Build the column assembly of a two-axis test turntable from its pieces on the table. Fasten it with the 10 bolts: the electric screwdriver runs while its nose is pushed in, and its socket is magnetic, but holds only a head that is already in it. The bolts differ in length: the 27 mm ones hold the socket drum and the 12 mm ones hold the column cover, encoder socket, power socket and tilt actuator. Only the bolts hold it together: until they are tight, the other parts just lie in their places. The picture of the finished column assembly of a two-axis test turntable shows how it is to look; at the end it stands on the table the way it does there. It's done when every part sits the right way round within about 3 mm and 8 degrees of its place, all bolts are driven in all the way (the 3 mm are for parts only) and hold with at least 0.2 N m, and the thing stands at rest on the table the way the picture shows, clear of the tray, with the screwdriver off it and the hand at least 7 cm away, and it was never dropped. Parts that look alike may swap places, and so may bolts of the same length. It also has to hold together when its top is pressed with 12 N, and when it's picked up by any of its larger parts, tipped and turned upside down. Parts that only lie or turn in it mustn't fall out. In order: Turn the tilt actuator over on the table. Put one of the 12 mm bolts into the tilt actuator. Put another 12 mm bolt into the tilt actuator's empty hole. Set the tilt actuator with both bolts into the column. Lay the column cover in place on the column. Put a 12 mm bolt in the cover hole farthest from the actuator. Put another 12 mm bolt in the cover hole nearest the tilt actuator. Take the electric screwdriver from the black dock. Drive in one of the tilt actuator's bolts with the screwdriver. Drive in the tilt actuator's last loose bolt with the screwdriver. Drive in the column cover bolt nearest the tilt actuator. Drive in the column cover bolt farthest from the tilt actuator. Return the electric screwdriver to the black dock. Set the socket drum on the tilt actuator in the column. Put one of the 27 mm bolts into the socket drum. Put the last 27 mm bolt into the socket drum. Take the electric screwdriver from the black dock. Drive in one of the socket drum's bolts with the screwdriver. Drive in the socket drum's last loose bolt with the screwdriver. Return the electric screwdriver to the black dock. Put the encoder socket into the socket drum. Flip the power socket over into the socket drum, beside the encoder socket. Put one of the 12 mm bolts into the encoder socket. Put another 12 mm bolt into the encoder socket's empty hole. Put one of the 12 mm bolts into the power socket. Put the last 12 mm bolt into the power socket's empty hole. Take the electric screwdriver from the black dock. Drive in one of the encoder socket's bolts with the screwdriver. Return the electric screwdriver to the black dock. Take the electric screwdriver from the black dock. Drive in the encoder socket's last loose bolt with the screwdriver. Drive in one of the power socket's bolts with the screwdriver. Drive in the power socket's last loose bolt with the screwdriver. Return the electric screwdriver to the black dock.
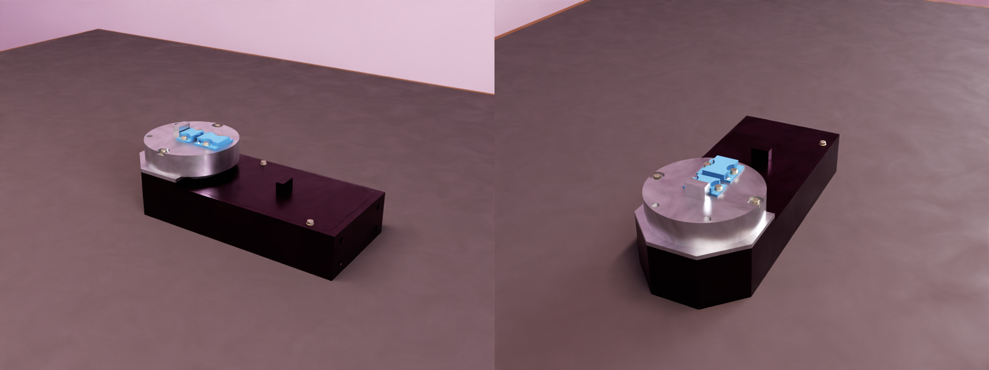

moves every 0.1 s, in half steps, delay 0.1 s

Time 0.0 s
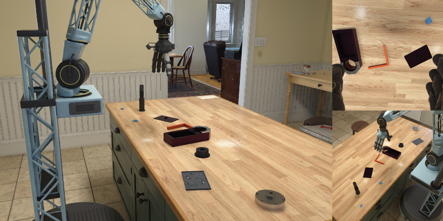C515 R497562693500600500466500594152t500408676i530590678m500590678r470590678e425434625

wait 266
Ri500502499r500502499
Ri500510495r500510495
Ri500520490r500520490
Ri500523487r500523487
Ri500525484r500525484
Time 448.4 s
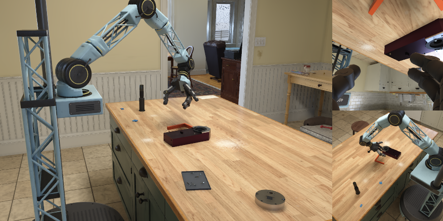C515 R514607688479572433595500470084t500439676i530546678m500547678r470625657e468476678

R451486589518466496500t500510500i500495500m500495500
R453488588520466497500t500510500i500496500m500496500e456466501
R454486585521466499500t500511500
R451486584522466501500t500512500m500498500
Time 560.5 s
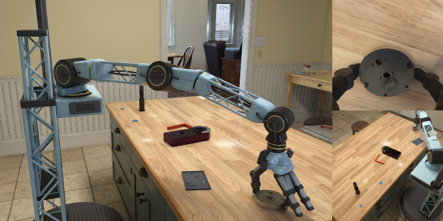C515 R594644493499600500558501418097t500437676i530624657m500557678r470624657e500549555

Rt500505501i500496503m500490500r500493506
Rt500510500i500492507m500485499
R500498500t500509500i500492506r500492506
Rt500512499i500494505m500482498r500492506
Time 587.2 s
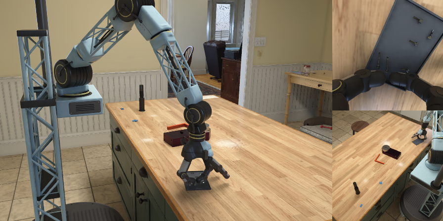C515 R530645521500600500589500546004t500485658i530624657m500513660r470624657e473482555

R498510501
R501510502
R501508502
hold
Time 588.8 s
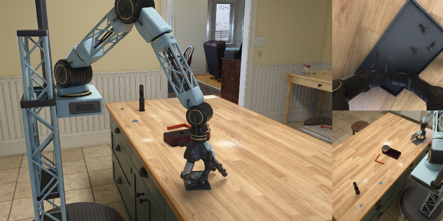C515 R532647522500600500577500563004t500485658i530624657m500513660r470624657e473483553

R500490500
R500494500
hold
hold
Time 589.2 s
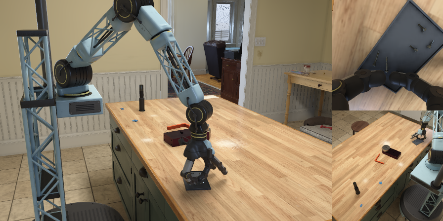C515 R532645522500600500577500563004t500485658i530624657m500513660r470624657e472482553

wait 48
R500502500500498500500
R500506500500496500500
R498510501500494500500
R498512501500494500500
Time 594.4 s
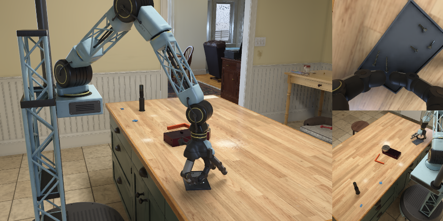C515 R532645522500600500577500564004t500485658i530624657m500513660r470624657e472482553

R498512501500494500500
R498510501
R498506501
hold
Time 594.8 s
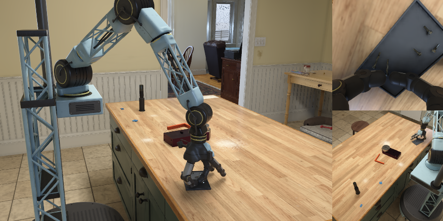C515 R532648522500600500574500567004t500485658i530624657m500513660r470624657e472484552

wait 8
R500502500
hold
hold
hold
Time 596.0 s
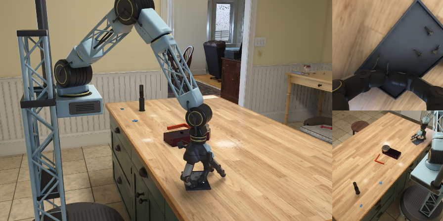C515 R532648522500600500574500567004t500485658i530624657m500512660r470624657e473484552

hold
hold
hold
hold
hold
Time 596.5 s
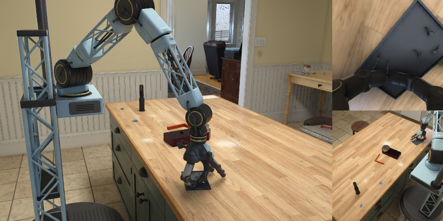C515 R532648522500600500574500567004t500485658i530624657m500512660r470624657e473484552

hold
Rt500502500m500498500
Rt500505500m500495500
hold
Rt500505500m500496500
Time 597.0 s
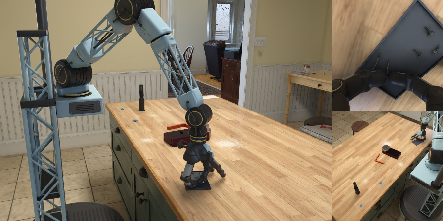C515 R532648522500600500574500567001t500486658i530624657m500511660r470624657e473484552

Rt500500499i500499501m500498498r500499501
Ri500495505r500495504
Rt500500498i500493506r500493506
Ri500493506r500493505
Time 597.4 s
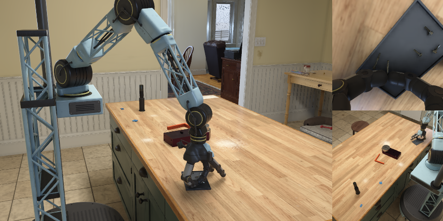C515 R532648522500600500574500567000t500487658i530624658m500510660r470623658e473484552

Ri500496503m500498499r500494505
Ri500497502r500495503
R500498500499500498500i500497502r500497502
R500500500495500496500i500497502
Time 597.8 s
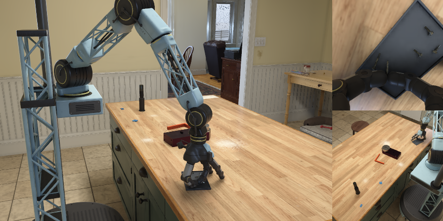C515 R532648522500600500574500567000t500487658i530617664m500510660r470616664e473484552

R498500501490500492500r500499501
R499500503489500490500i500498502
R498498501490500492500
R498500501
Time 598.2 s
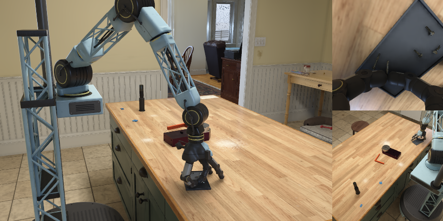C515 R532648522505600495574500567000t500487658i530615665m500510660r470614666e473482554

R500500500i500499500
R499498498499500503500i500501499
R500492500503500505500
R502488499508500509500i500498501
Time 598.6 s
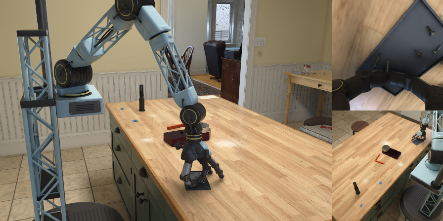C515 R532648522507600493574500567000t500487658i530615665m500510660r470613666e473481556

R501488497512500512500i500497502
R502494499510500508500
hold
R501498502
